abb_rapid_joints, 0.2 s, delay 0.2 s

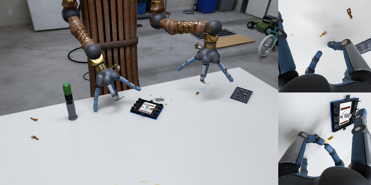R joints -4 -28 -3 111 16 -56 11, 427 -118 54, 42 30 -86, 90 -24 36, 7, tips 0 -14 162, 127 0 172, 0 13 161, -130 5 169. L joints -14 -4 31 108 2 -104 -61, 484 374 129, 0 0 -100, -71 71 0, 33, tips 0 27 179, 146 0 158, 0 -26 179, -146 0 157. Torso joints 583. Base. Camera 1364 -362 745, -77 30 -56, 36 93 1
T_ROB_R: MoveAbsJ [-4.0,-28.3,-2.9,111.2,16.0,-56.1,10.8], vmax, fine, tool0;
T_ROB_R: g_MoveTo 6.9;
T_ROB_R: Set_thumb [0.0,-13.7,162.0];
T_ROB_R: Set_index [127.1,-0.2,172.3];
T_ROB_R: Set_middle [0.0,12.8,161.4];
T_ROB_R: Set_ring [-130.0,5.2,168.9];
T_ROB_L: MoveAbsJ [-14.2,-4.1,30.5,107.5,2.2,-104.0,-60.8], vmax, fine, tool0;
T_ROB_L: g_MoveTo 33.4;
T_ROB_L: Set_thumb [0.0,26.6,178.8];
T_ROB_L: Set_index [145.6,0.1,157.7];
T_ROB_L: Set_middle [0.3,-26.4,178.6];
T_ROB_L: Set_ring [-146.2,-0.1,157.4];
Set_torso [583.3];
Set_base [0.0,0.0,0.0];

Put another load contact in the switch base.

T_ROB_R: MoveAbsJ [-1.2,-25.1,0.6,109.5,29.4,-63.3,-7.3], vmax, fine, tool0;
T_ROB_R: g_MoveTo 0.0;
T_ROB_R: Set_thumb [0.0,-11.3,160.2];
T_ROB_R: Set_index [131.1,-0.2,169.0];
T_ROB_R: Set_middle [0.0,9.0,158.7];
T_ROB_R: Set_ring [-124.0,0.2,172.9];
T_ROB_L: MoveAbsJ [-14.2,-4.1,30.5,107.7,2.2,-104.1,-60.8], vmax, fine, tool0;
T_ROB_L: g_MoveTo 33.9;
T_ROB_L: Set_thumb [0.0,26.0,178.5];
T_ROB_L: Set_index [145.8,0.2,157.6];
T_ROB_L: Set_middle [0.2,-26.5,179.0];
T_ROB_L: Set_ring [-146.5,-0.1,157.3];
Set_torso [582.1];
Set_base [0.1,0.1,0.0];
